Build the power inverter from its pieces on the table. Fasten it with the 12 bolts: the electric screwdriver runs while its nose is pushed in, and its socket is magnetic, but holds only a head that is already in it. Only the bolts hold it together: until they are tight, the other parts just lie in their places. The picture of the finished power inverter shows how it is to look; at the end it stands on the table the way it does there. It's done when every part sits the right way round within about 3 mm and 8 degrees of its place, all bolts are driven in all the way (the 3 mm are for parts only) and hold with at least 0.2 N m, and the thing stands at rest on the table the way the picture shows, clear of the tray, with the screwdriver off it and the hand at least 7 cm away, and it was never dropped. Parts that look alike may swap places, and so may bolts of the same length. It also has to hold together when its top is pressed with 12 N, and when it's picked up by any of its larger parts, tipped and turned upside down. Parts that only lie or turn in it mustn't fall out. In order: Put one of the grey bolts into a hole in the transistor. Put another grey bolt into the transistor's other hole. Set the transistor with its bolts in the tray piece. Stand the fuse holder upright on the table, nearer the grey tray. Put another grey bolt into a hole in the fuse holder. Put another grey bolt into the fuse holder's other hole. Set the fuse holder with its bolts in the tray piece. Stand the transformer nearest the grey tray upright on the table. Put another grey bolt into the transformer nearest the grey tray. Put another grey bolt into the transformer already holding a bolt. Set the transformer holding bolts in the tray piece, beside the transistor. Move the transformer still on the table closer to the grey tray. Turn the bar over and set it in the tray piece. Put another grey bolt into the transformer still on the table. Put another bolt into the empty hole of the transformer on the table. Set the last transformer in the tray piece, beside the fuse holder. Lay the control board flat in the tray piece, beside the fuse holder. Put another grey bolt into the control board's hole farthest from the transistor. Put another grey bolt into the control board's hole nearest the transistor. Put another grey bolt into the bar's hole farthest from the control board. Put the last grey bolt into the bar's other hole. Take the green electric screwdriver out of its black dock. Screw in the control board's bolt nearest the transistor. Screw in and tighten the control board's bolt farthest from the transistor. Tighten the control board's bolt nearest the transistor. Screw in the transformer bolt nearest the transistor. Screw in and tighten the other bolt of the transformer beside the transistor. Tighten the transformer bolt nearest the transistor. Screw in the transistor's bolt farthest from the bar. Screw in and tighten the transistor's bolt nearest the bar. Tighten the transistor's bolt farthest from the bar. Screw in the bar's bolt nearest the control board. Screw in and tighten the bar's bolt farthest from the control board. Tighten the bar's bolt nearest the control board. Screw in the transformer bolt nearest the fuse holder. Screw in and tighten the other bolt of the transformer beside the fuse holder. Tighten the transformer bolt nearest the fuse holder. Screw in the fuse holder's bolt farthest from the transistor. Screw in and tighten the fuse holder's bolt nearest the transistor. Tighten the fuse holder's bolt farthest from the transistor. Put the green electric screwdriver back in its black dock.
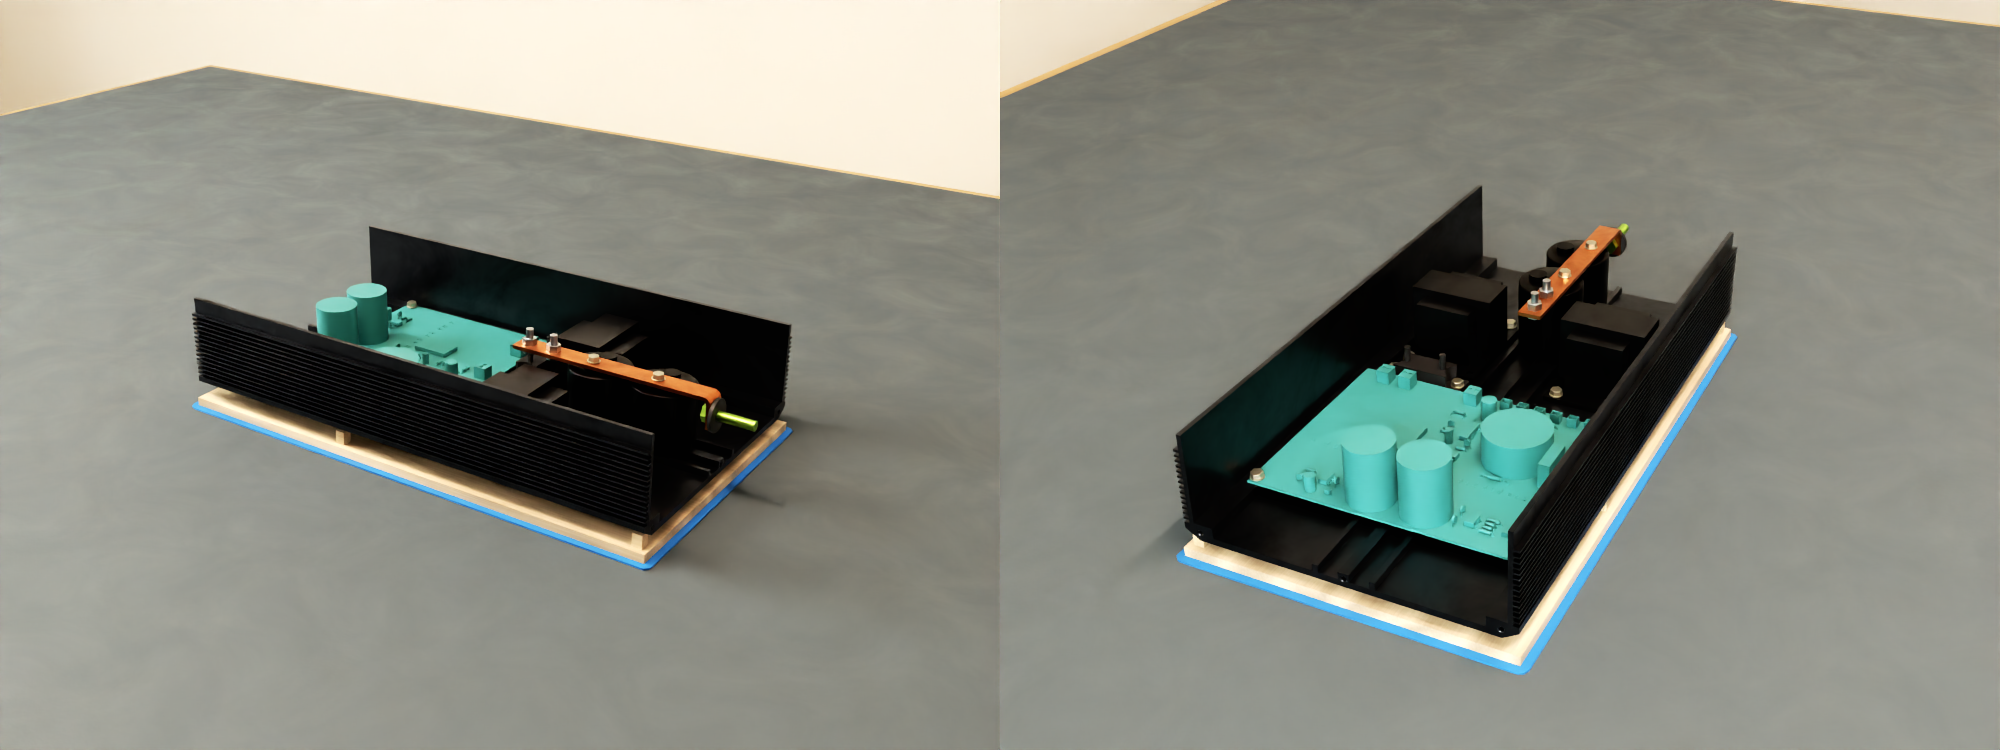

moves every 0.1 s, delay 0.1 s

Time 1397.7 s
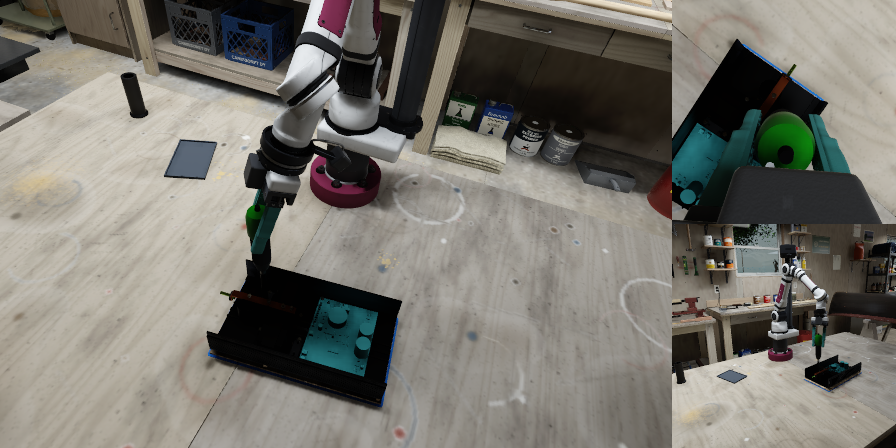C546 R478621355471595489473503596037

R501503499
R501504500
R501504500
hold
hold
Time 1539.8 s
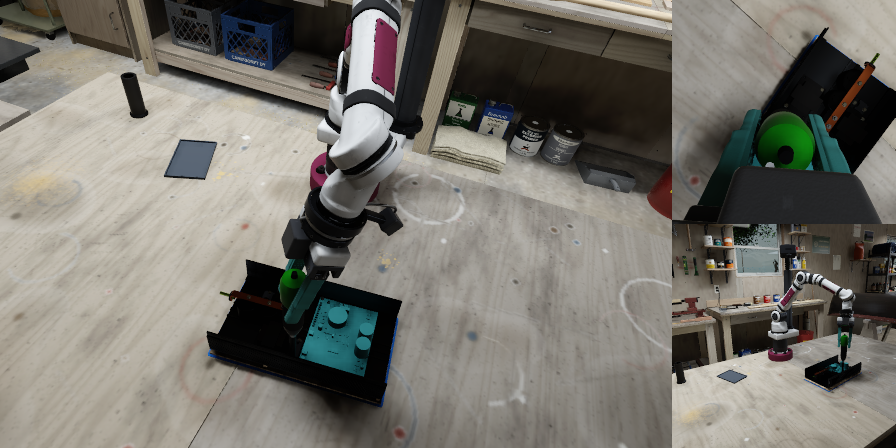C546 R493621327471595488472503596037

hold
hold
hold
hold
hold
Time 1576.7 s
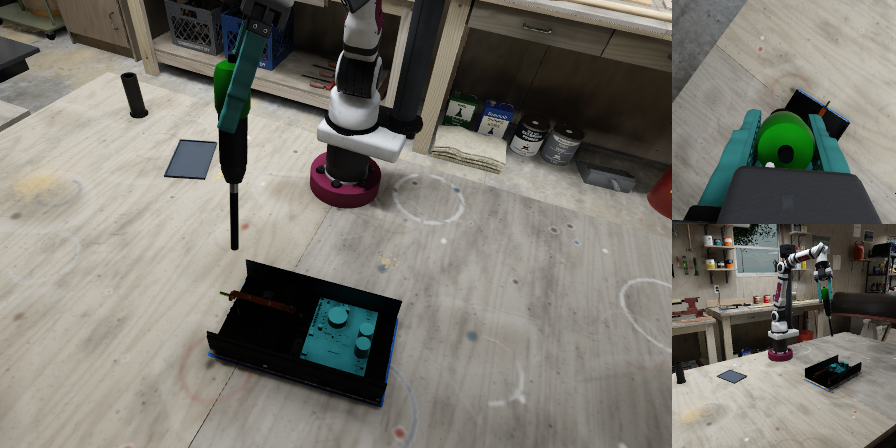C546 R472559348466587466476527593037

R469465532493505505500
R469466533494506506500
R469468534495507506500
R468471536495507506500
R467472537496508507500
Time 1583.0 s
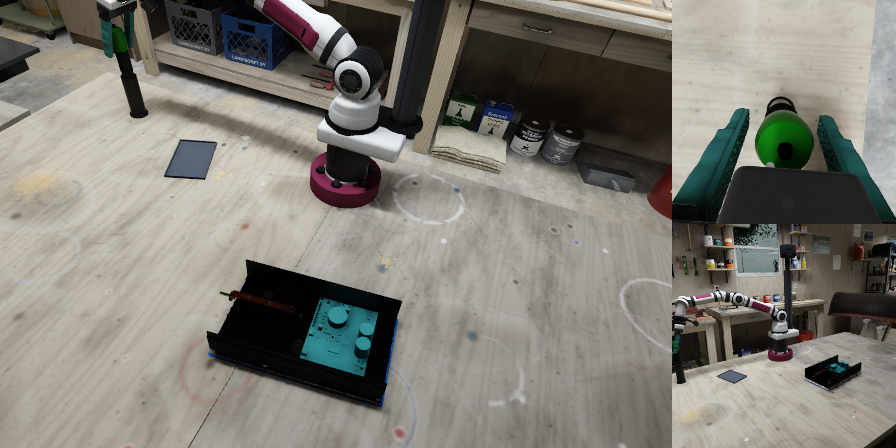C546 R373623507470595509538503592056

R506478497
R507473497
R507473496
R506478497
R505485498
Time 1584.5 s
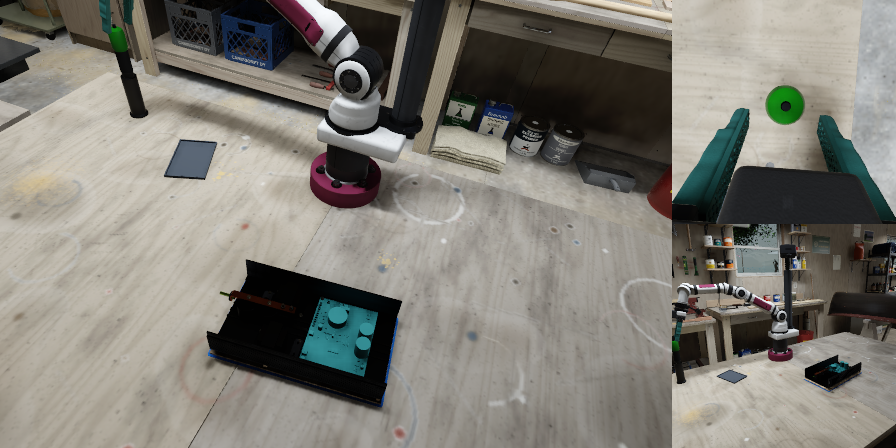C546 R377608506470595509538503592056

done
